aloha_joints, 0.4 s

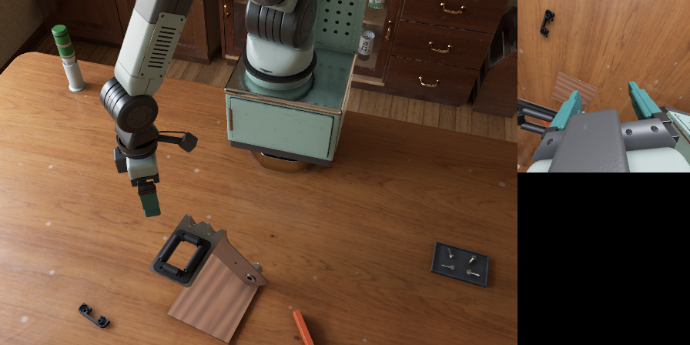R joints 12 30 -15 122 17 29 22, 365 -194 191, 1 0 -100, -88 -47 -1, 88. Camera 923 170 1002, -62 -16 -77, -26 96 1
[0.206, 0.524, -0.267, 2.134, 0.292, 0.512, 0.390, 0.93]

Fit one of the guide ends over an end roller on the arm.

[0.561, 0.556, -0.104, 2.254, 0.177, 0.342, -0.167, 0.93]
